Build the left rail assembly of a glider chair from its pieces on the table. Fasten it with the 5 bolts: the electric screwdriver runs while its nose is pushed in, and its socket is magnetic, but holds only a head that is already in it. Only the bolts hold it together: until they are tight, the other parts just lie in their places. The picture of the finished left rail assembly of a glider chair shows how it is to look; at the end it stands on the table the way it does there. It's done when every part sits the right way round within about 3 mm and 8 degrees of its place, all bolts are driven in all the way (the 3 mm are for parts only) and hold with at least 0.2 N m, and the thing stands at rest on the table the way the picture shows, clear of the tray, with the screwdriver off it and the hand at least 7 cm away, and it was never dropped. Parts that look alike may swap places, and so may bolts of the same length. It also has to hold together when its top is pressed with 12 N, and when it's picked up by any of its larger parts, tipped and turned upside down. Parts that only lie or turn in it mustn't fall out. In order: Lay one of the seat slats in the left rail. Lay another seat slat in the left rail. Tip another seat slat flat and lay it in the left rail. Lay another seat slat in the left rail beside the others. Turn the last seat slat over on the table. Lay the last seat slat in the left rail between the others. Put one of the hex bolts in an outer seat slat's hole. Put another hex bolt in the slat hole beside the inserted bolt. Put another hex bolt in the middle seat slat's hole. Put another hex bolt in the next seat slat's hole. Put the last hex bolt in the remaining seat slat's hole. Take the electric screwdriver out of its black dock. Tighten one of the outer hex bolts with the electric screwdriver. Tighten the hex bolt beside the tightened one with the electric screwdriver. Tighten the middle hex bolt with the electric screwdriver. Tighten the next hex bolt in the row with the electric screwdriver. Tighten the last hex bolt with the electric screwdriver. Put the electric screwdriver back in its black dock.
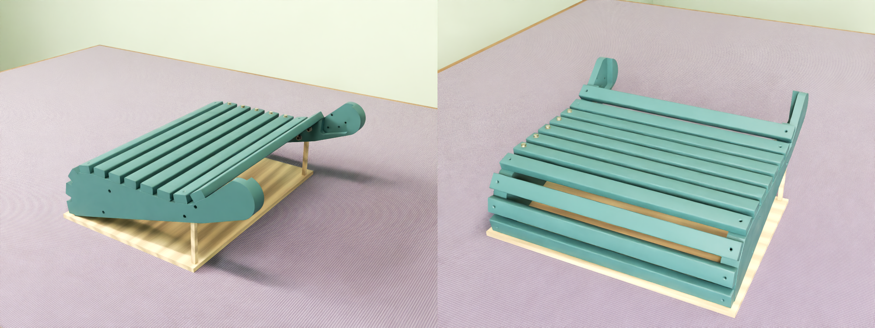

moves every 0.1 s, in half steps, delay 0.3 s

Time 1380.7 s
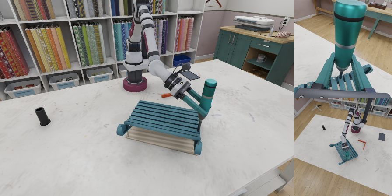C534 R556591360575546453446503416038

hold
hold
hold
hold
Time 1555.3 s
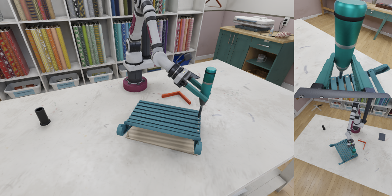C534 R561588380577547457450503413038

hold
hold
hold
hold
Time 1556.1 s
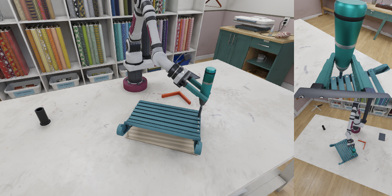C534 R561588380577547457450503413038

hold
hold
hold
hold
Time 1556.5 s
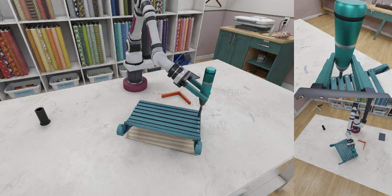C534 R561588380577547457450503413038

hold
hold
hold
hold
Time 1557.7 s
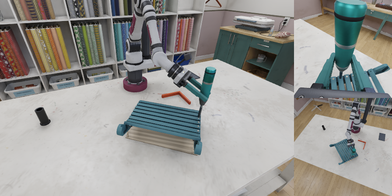C534 R561588380577547457450503413038

hold
hold
hold
hold
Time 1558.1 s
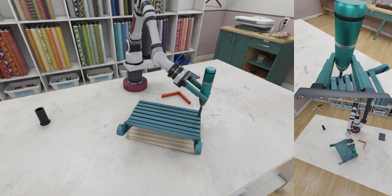C534 R561588380577547457450503413038

hold
hold
hold
hold
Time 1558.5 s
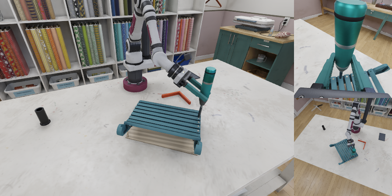C534 R561588380577547457450503413038

hold
hold
hold
hold
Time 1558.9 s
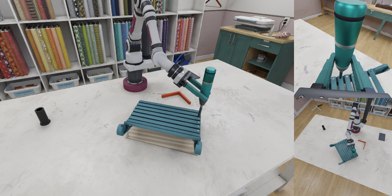C534 R561588380577547457450503413038

hold
hold
hold
hold
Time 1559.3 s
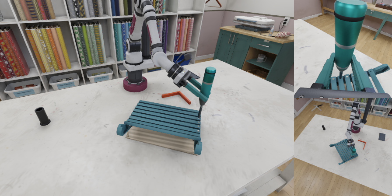C534 R561588380577547457450503413038

hold
hold
hold
hold
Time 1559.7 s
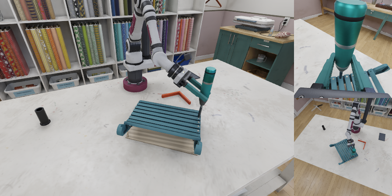C534 R561588380577547457450503413038

hold
hold
hold
hold
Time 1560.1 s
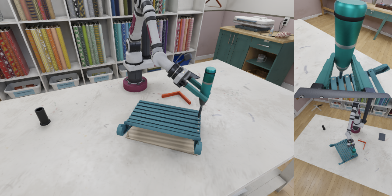C534 R561588380577547457450503413038

hold
hold
hold
hold
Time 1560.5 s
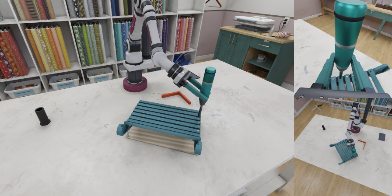C534 R561588380577547457450503413038

hold
hold
hold
hold
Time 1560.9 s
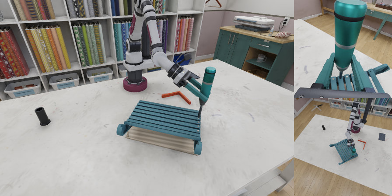C534 R561588380577547457450503413038

hold
hold
hold
hold
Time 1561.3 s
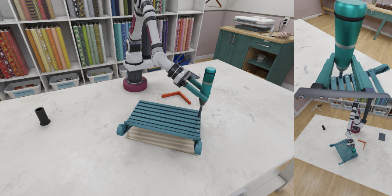C534 R561588380577547457450503413038

hold
hold
R500498500
hold
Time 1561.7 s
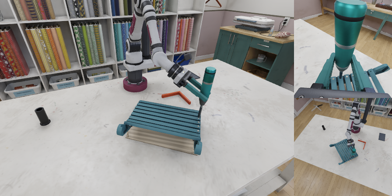C534 R561588380577547457450503413038

R502498499
hold
hold
R498498501
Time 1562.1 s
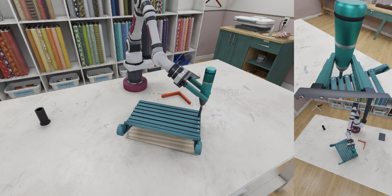C534 R561588380577547457450503413038

hold
hold
R500500500
hold
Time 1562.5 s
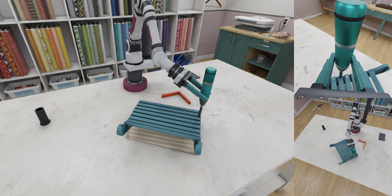C534 R561588380577547457450503413038

hold
hold
hold
hold
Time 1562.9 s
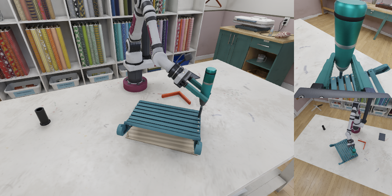C534 R562589380577547457450503413038

hold
hold
hold
hold
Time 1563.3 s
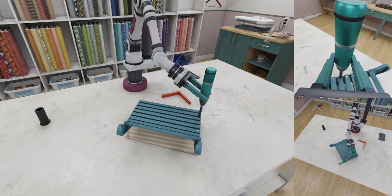C534 R561589380577547457450503413038

hold
hold
hold
hold
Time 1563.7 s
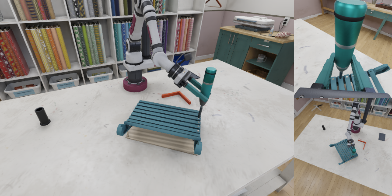C534 R561589380577547457450503413038

hold
hold
hold
hold
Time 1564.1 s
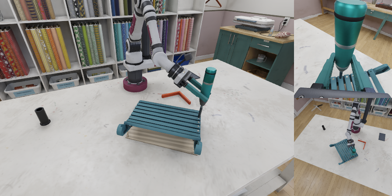C534 R561589380577547457450503413038

hold
hold
hold
hold
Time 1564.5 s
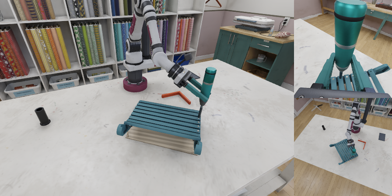C534 R561589380577547457450503413038

hold
hold
hold
hold
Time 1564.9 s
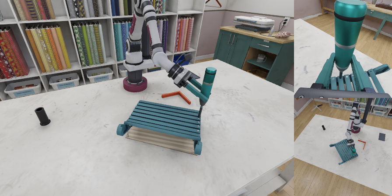C534 R561589380577547457450503413038

hold
hold
hold
hold
